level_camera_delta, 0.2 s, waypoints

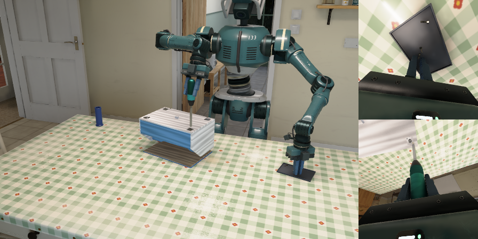R 46 395 1323, -23 90 -38, 85 0 -53, 34. L 522 736 1253, 0 100 0, 98 0 22, 10. Base. Camera 757, 0 36 93, 100 0 0

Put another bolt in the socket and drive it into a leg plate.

R500499500500500500467 L500505500 B500500500
